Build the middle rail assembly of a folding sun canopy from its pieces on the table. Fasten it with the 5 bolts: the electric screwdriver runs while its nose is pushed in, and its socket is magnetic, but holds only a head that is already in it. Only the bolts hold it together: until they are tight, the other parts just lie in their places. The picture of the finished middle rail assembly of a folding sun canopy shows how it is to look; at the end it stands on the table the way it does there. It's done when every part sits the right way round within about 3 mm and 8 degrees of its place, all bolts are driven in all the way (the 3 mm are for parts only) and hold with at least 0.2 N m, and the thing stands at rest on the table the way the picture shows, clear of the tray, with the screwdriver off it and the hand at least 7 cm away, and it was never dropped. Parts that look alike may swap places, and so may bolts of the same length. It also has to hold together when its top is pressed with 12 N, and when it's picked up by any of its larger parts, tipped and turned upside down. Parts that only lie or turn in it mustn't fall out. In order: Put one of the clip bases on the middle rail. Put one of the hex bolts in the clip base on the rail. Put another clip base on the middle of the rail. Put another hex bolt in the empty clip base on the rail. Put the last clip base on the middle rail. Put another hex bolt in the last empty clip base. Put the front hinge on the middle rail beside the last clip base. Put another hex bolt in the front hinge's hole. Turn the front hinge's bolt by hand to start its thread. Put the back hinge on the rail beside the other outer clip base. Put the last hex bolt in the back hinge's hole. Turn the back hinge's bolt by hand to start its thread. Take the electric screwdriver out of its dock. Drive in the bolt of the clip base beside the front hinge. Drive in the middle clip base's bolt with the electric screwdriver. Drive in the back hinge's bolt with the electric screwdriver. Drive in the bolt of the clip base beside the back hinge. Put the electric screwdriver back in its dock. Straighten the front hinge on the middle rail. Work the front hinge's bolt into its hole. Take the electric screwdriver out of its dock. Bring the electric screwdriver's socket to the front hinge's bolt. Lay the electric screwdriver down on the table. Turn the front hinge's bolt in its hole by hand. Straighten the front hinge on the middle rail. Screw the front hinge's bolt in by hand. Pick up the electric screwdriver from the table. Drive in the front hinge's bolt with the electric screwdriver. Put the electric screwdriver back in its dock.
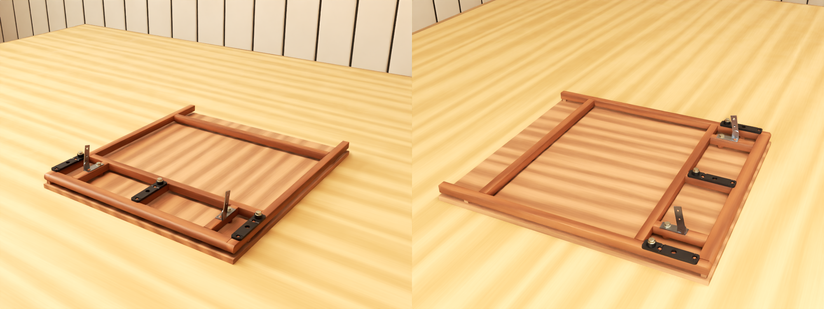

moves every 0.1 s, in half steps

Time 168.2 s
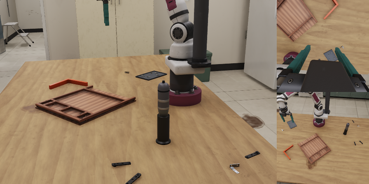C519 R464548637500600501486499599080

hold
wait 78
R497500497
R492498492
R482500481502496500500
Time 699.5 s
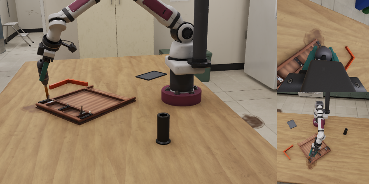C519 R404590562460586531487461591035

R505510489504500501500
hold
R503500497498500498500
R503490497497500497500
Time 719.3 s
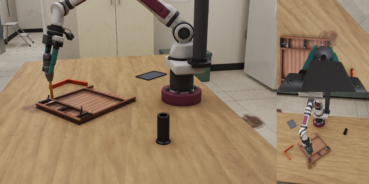C519 R409586565477594475426499567035

R500502502
hold
R500500500
R500502500
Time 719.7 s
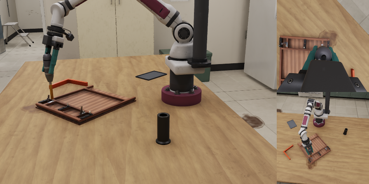C519 R409587565477594475426499567035

R500502500
R500500500
hold
R500500498
R500500498
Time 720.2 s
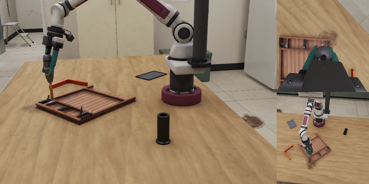C519 R409587565477594475426499567035

R502500498
hold
R502500502
hold
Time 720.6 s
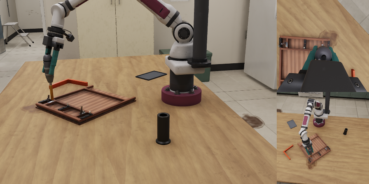C519 R410587565476594475426499567035

R500502502
R498502502
R498502500
R498502498
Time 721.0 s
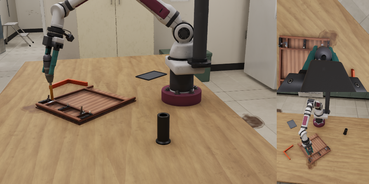C519 R409587566477594475426499567035

R499502496
R501504494
hold
R500502498
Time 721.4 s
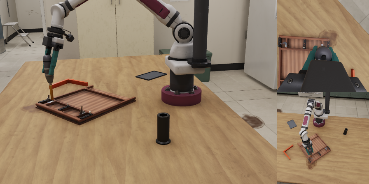C519 R409587565476594476426498567035

R500502500
R500504500498500500500
hold
hold
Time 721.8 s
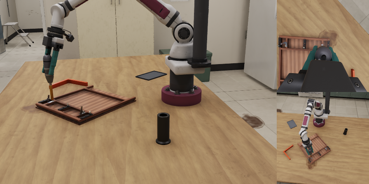C519 R409588565476594476426499567035

R500502500
hold
hold
hold
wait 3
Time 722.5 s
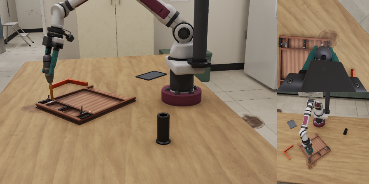C519 R409587565477594475426499567035

hold
hold
hold
R500502500500504500500
R498498502500512500500
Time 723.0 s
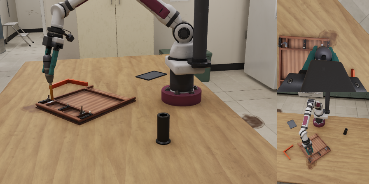C519 R409587565476594476426499568035

R498498502500518500500
R498498498498520500500
R498500498500520500500
R500500498500520500500
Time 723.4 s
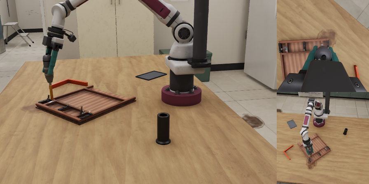C519 R409587565473594479436499577035

R504500501500520500500
R504500501498520500500
R503502503498520500500
R501502504500520500500
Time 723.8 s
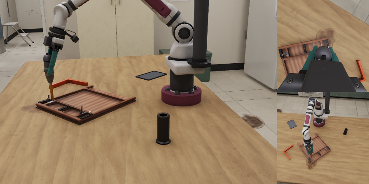C519 R409587565470594483448499585035

R499502504500520500500
R497502503500520498500
R498502502500514498500
R500502498
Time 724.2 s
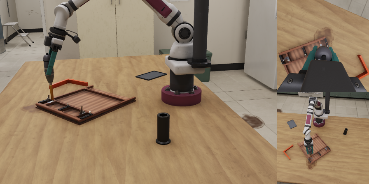C519 R409587566468594488460498592035

R501502496498502500500
hold
R500502498
hold
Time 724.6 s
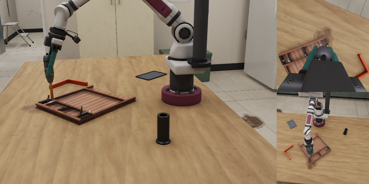C519 R409587566468594488461498592035

hold
hold
hold
hold
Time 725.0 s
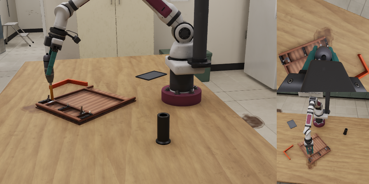C519 R409587566468594488461498592035

hold
hold
hold
hold
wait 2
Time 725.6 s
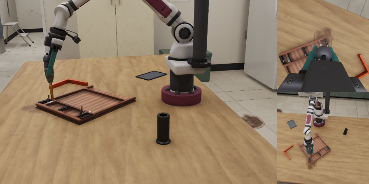C519 R409587566468594488461498592035

R500502498498494500500
R498500498498486500500
R497500497498482500500
R497500495498480500500
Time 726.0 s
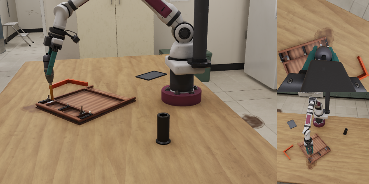C519 R409587566469594485454499589035

R501502494498480500500
R503502495498480500500
R505502497498480500500
R506502499498480500500
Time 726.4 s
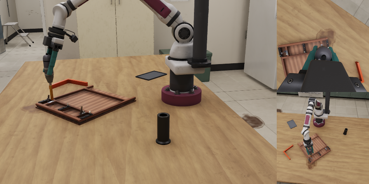C519 R409587565472594481441499581035

R504504501498480500500
R502504502500480498500
R500504502500480498500
R498504502500480498500
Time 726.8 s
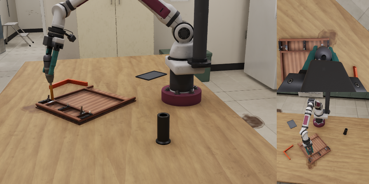C519 R410587565475594477430499572035

R498504500500486500500
R500502498500492500500
R503502497
hold
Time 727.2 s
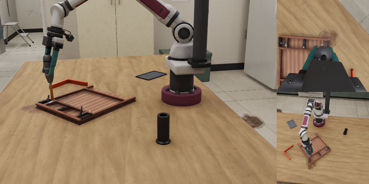C519 R409588566477594476425499567035

hold
R500502498
hold
hold
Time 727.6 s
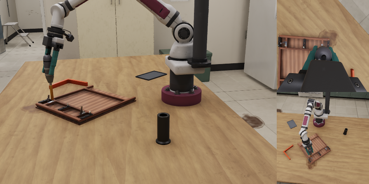C519 R409588565477594476425498566035

hold
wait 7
R500500498
R500494498
R500486498
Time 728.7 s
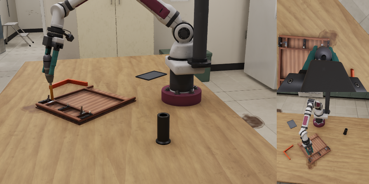C519 R410587565477594476425499566035

R500478500
R500468502
R500466502
R500472500
